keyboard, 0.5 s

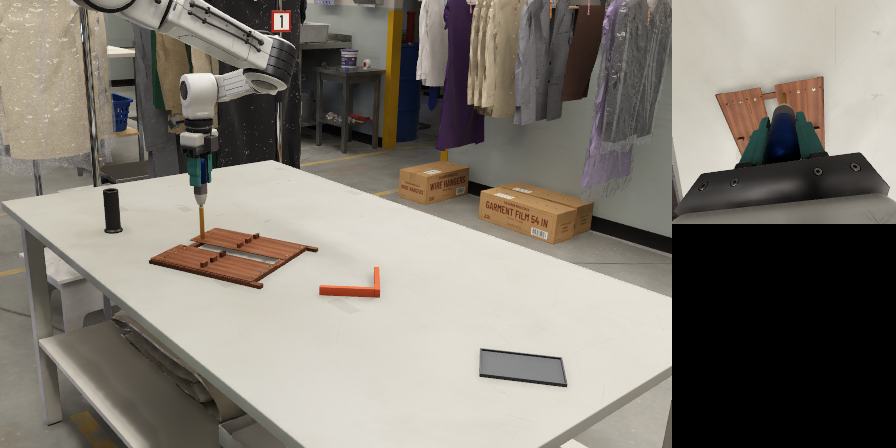R -327 474 1746, 0 100 0, 42 0 91, 34. Base. Camera 644, 1 32 95, 100 -3 0

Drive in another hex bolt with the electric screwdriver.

> d1 f1 x34
